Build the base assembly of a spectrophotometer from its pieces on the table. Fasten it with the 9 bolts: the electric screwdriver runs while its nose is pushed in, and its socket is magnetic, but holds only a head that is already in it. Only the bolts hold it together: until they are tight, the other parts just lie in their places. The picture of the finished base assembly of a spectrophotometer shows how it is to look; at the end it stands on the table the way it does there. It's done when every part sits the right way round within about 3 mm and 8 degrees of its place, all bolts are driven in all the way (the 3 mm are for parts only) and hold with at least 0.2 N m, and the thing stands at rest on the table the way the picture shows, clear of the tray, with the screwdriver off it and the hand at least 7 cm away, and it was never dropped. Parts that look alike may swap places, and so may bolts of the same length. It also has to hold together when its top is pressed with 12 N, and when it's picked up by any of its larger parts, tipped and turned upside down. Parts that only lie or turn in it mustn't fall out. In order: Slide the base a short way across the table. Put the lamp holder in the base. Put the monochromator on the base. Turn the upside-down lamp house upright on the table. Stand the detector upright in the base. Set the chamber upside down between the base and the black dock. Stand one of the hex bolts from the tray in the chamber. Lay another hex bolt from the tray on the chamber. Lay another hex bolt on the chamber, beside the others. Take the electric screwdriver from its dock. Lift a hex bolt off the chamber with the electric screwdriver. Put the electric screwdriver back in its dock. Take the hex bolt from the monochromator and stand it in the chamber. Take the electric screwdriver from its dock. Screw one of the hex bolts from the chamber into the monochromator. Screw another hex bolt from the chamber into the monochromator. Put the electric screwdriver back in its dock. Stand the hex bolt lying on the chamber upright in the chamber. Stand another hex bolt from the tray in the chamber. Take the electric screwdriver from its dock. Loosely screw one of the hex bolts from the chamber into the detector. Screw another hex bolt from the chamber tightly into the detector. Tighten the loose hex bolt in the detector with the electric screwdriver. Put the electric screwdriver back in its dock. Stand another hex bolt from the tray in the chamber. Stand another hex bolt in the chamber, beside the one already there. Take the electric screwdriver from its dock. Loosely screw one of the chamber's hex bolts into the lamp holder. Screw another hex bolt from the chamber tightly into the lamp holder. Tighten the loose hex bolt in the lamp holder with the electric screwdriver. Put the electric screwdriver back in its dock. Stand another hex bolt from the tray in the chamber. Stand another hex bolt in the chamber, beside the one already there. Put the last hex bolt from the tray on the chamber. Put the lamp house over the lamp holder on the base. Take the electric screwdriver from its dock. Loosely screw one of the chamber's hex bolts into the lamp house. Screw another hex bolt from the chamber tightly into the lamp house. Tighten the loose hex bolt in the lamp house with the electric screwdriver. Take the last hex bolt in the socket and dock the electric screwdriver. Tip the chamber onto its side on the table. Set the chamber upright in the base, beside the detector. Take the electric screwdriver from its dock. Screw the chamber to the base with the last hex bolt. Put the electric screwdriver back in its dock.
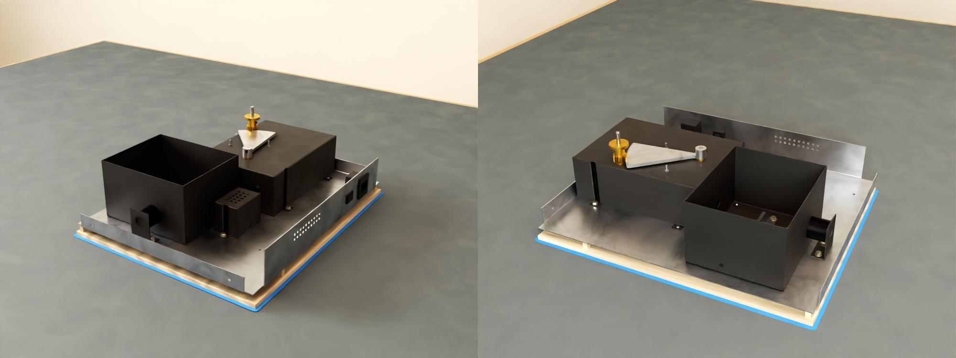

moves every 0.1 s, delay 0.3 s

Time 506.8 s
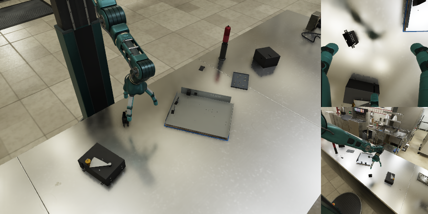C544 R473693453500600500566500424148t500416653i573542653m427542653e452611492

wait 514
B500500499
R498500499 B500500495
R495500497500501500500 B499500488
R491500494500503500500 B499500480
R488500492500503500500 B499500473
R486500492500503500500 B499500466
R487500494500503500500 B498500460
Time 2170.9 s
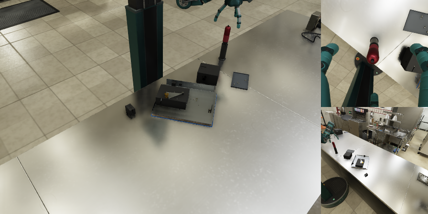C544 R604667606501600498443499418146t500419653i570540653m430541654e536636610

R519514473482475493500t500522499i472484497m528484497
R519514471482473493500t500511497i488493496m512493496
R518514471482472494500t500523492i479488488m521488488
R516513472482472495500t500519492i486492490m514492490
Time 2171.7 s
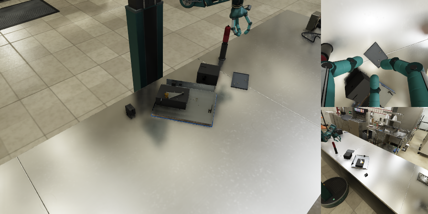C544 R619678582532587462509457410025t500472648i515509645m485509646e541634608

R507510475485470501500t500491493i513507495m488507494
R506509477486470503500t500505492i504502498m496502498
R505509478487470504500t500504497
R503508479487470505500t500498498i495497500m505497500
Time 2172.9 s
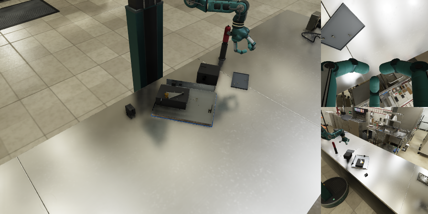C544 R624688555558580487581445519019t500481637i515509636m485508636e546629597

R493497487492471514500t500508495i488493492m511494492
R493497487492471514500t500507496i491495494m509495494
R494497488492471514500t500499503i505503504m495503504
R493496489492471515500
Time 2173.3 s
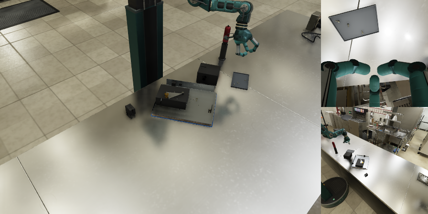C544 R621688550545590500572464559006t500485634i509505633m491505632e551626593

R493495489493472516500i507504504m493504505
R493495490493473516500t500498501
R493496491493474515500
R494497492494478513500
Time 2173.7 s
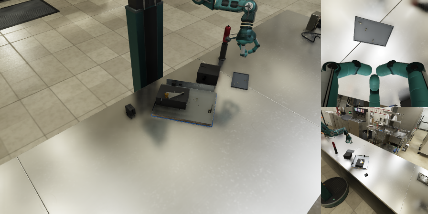C544 R617686545522597505545485588013t500485636i513507636m487507636e555622591

R496497494496484509500
R497498497497491505500
R498500499498496502500
hold
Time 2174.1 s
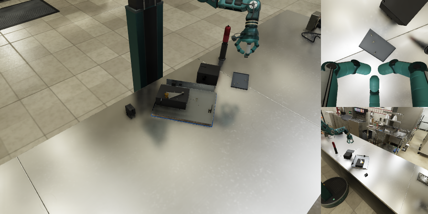C544 R614685541502600501516499599016t500484637i514508636m486508637e558619590

hold
hold
hold
R500504500
R500510500e501508499
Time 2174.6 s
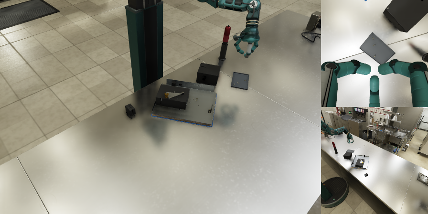C544 R613685541500600499512501599016t500484637i514508636m486508637e558619590

R500516500e501517499
R500522500e500525500
R501526500e501528500
R500531500e501532499
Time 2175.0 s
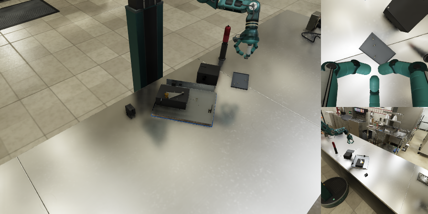C544 R613689541500600500512500599016t500484637i514508636m486508637e558623590

R500533500e501537499
R500535500e501542499
R501534499e502547499
R501533499e502551499
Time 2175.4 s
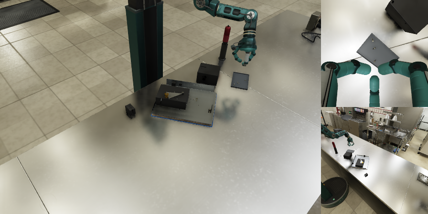C544 R613702541501600499512501599016t500484637i514508636m486508637e558633590

R501531499501501502500e502553499
R502528499e503553499
R503523499e503552499
R503517499e502548499
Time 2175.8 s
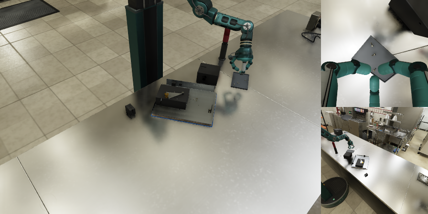C544 R613716541502600499512501599016t500484637i514508636m486508637e558643591

R502511499e502541499
R502505499e502531499
Re502522499
hold
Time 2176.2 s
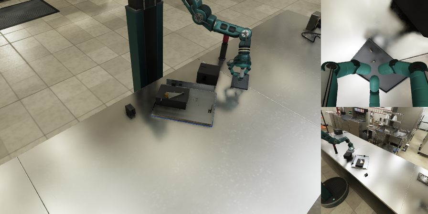C544 R613724541501600499512501599016t500484637i514508636m486508637e558653590

hold
hold
hold
hold
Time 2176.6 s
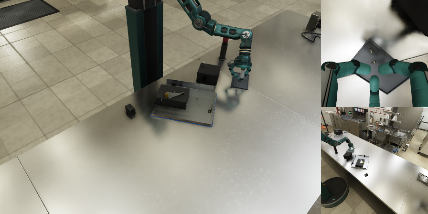C544 R614724541500600500513500599016t500484637i514508636m486508637e558659590

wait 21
Rt500501500m501500500
R500504500500499500500t500502499i499499499m502499499
R499509500500498500500t500504498i495497497m505497497
R499513500500498500500t500506496i492495494m508495494
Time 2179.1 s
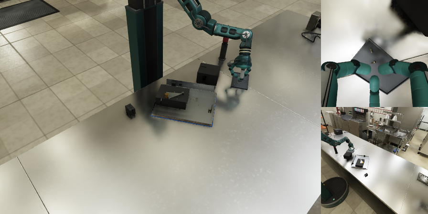C544 R613724541500600500513500599016t500484637i514508636m486508637e558658590

R499515499500498500500t500506496i491495494m508495494
R500513499t500498502i502501503m497502503
R500510500
R500507500m495503504
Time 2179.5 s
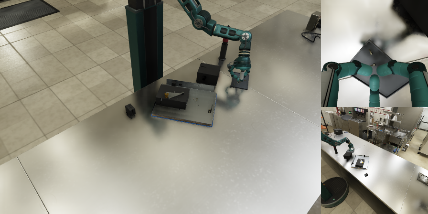C544 R613729541500600500510500599004t500489634i509505632m492505633e559658590

R500507500
R500505500
R500502500
hold
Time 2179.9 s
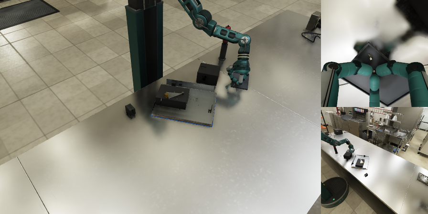C544 R613733541500600500509500600011t500486636i512507636m488507636e559657589

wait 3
Ri501501500
Rt500501500i499500500
Rt500504498i496497497m504497497
Rt500507496i492495494m508495494
Rt500508495i490494493m510494493
Rt500507495i490494493m510494493
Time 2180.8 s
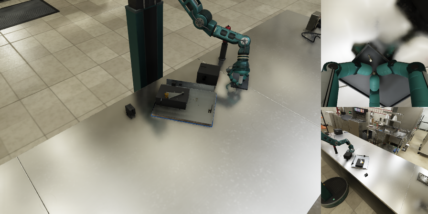C544 R613734541500600500510500600009t500487636i511506636m488507636e559657589

Rt500508495
hold
Rm510494492
hold
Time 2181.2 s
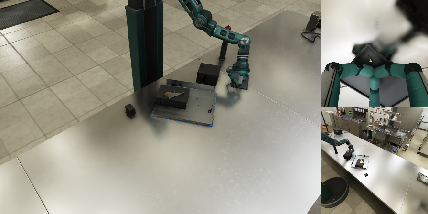C544 R613734541500600500510500600001t500490635i507504633m492505634e559657589

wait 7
Rt500508494i492495494
hold
hold
hold
hold
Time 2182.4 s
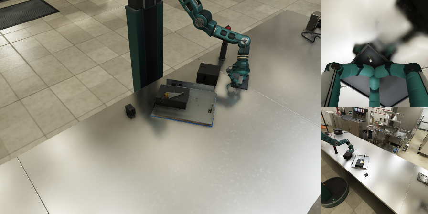C544 R613734541500600500510500600001t500490635i507504633m492505634e559657589

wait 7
Rm509493492
Rm509493492
Rm509493492
Rm509493492
Rm509493492
Rm509493492
Ri493495495m509493492
Ri493495495m509493492
Ri493495495m509493492
Ri493495495m509493492
Ri493495495m509493492
Rt500508493m509493491
Rm509493491
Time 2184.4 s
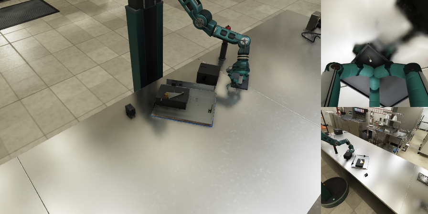C544 R613734541500600500510500600001t500490635i507504634m492505634e559657589

Ri493495495m509493492
Ri493495495m509493492
Ri493495495m509493492
Ri493495495m509493492
Ri493495495m509493492
Ri493495495m509493492
Ri493495495m509493492
Ri493495495m509493492
Ri493495495m509493492
Ri493495495m509493492
Ri493495495m509493492
Ri493495495m509493491
Ri493495495m509493491
Ri493495495m509493491
Ri493495495m509493491
Ri493495495m509493491
Ri493495495m509493491
Ri493495495m509493491
Ri493495495m509492491
Ri493495495m509492491
Ri493495495m509492491
Ri493495495m509492491
Ri493495495m509492491
Ri493495495m509492491
Ri493495495m509492491
Ri493495495m509492491
Ri493495495m509492491
Ri493495495m509492491
Ri493495495m509492491
Ri493495495m509492491
Ri493495495m509492491
Ri493495495m509492491
R500496500i493495495m509492491
R500490501i493495495m509492491
R498482501i494495495m509492491
R494475502501499501500i494495495m509492491
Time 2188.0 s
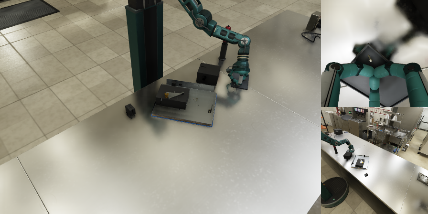C544 R613733541500600500510500600001t500490635i507504634m492505634e559657589

R481472505502497504500i494495495m509492491
R468471510503495506500i494495495m509492491
R460474513503493507500i494495496m509492492
R457477514504493507500i494495496m509492492
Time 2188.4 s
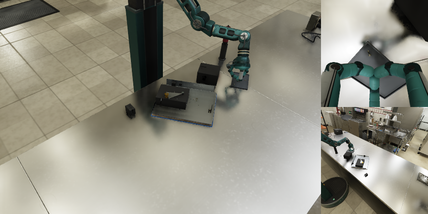C544 R609723542498600501508499600001t500490635i507504634m492505634e555662592

R454481514504493507500i494495496m509492492
R453486515503493506500i494495495m509492491
R451492515503493506500i494494495m509492491
R450497515503493506500i494494495m509492491
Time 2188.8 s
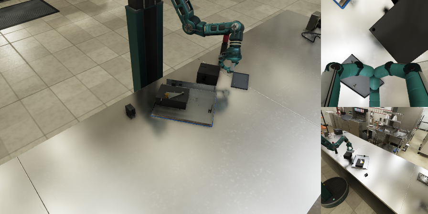C544 R591713549489599505498495600001t500490635i507504634m492504634e543670597

R452502516503493505500i494494495m508492491
R456505515502493504500i494494495m508492491
R465505512502495504500i494494495m508492491
R475504509501497503500i494494495m508492491
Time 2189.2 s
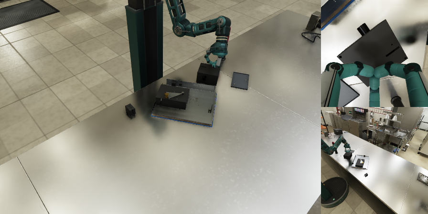C544 R571711556481598507488491599001t500490635i507504634m492504634e528677604

R486503504501498502500i494494495m508492491
Ri494494496m508492491
Ri494494496m508492491
Ri494494496m508492491
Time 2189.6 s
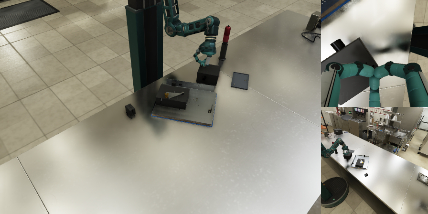C544 R559713560477597507482488598001t500490635i507504634m492504634e520679610

Ri494494495m508492491
Ri494494495m508491491
Ri494494495m508491491
Ri494494496m508491491
Ri494494496m508491491
Ri494494496m508491491
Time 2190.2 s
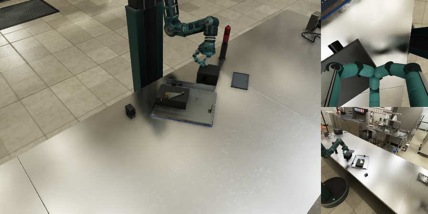C544 R559713560477597508482488598001t500490635i507504634m492504634e520679609

R500501500i494494496m508491491
R500504500i494494496m508491491
R500506500i494494496m508491491
R500506500i494494496m508491491
R500506500i494494496m508491491
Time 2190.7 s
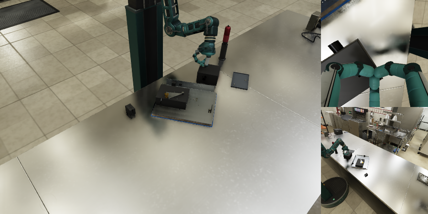C544 R559713560477597508482488598001t500490635i507504634m492504634e520679609

R500506500i494494496m508491491
R500505500i494494496m508491491
R500502500i494494496m508491491
Ri494494495m508491491
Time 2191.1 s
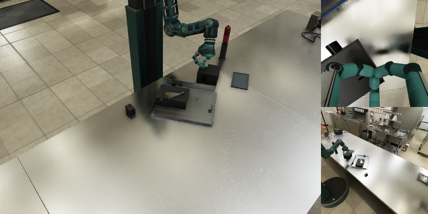C544 R559716560477597508482488598001t500490635i507504634m492504634e519679610

Ri494494495m508491491
Ri494494496m508491491
Ri494494496m508491491
Ri494494496m508491491
Rt500506495i496496497m506494494
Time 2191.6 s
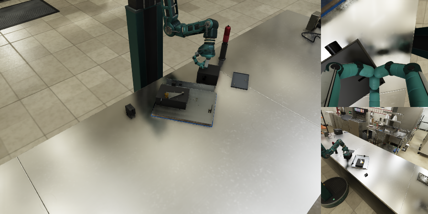C544 R559716560477597508482488598001t500490635i507504634m492504634e519679610

Rt500502498i499499499m502498498
R500501500t500499500i501500500m499500500
Rt500498500i501501500m499501500
Rt500497500i502501500m498501500
Rt500496500i503501500m497502500
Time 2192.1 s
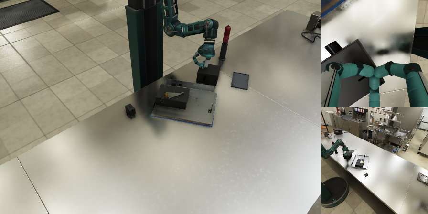C544 R559716560477597508482488598001t500490635i507504634m492504634e519679610

Rt500497501
Rt500497502m497502501
hold
Rm498501501
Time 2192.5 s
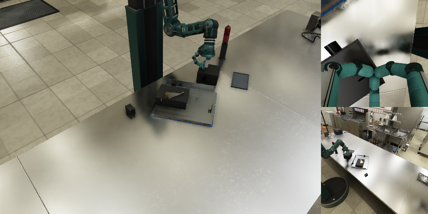C544 R559716560477597508482488598006t500488634i509505634m491505634e519679610

Rt500497502m498501501
hold
R500500500
R500496500
R501491500t500498502m500500501
R504483498t500500501i501501501
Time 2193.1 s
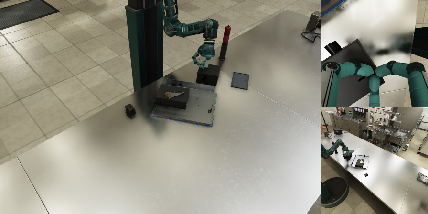C544 R559716560477597508482488598009t500486634i510506634m488507634e519679610

R506480498t500501500i502501502m500500501
R505487499t500501500i503501502
hold
Rm499500501
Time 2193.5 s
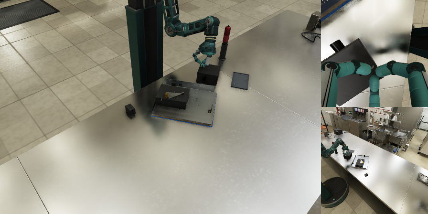C544 R560710560477597508482488598011t500485636i511506634m488507635e522679608

hold
Ri501500501
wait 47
R503499499500503498500
R508499498501508495500
R514499496502515492500
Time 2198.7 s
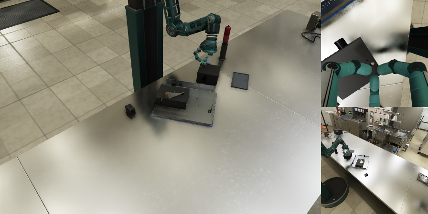C544 R561709560477597508482488598013t500485636i513508636m487507636e522678608

R520498493502522489500
R524497492502527486500
R526497492503530485500
R528498492503530484500
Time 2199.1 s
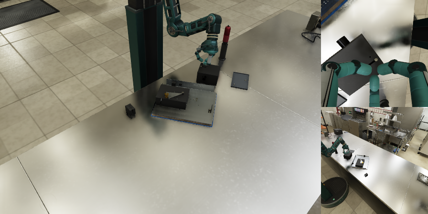C544 R565709558487598512497487599013t500485636i513508636m487507636e526677604

R528498492503531484500
R528498493504531484500t500499500
R528498493504531484500
R528498493504531485500
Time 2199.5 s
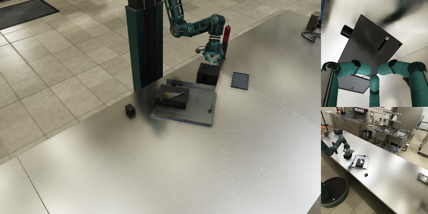C544 R578708555516598515536480591013t500485636i513508636m487507636e529676600

R528497493504531485500
R527498494504531485500
R527498495505531485500
R526499495506531486500
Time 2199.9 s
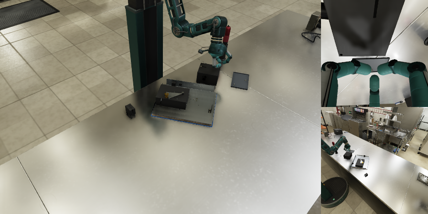C544 R591707551543590506567464565014t500484636i513508636m487507636e532675598

R524499495506532486500
R522501496506532486500
R520503497506531486500
R517505497507531487500i501501500m499501500
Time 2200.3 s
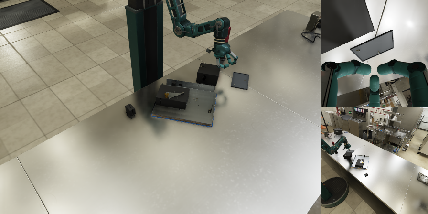C544 R603706548560579487579444527014t500484636i513508636m487507636e533674598

R516506498508531487500
R514506499509531486500
R511508500509531487500
R509508501509532488500
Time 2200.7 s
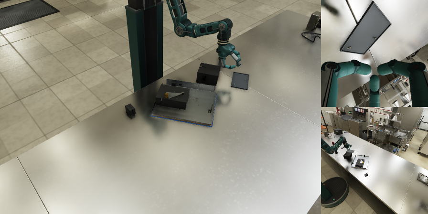C544 R611707546563569464569429486014t500484636i513508637m487508636e535674600

R509508501510532488500
R508508501511531489500
R508508501511531490500
R508507501512531490500
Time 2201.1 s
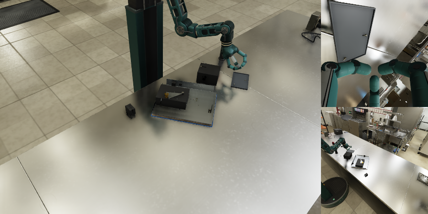C544 R616710545554563444538422450015t500484636i514508637m486508636e536674602

R507507501512531490500
R506507501513531491500
R507506500513531491500
R507506500514530491500
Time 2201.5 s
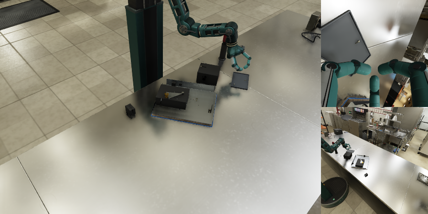C544 R619714545535566434498430429015t500484636i514508637m486508636e541672601

R506506500514530491500
R505506499514530492500
R506506500515530492500
R506505500515530491500
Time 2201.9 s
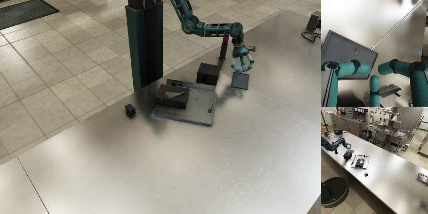C544 R621717545514575436455447428015t500484636i514508637m486508636e547669599

R505505499515530491500
R505505499515530492500
R505504499516530492500
R504504499516530492500
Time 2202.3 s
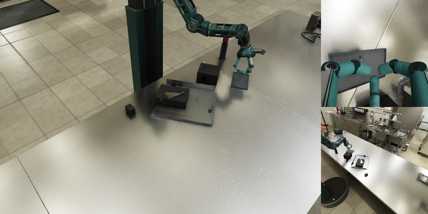C544 R623720546499587451421469448015t500484636i514508637m486508636e552664595

R504505499515530492500
R504505499515529492500
R504504499515527492500
R502504499513523493500
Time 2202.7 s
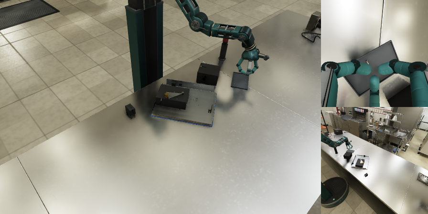C544 R625722546492596475402488484015t500484636i514508637m486508636e555661590

R502503499509518494500
R501501500506512496500
hold
R500500500
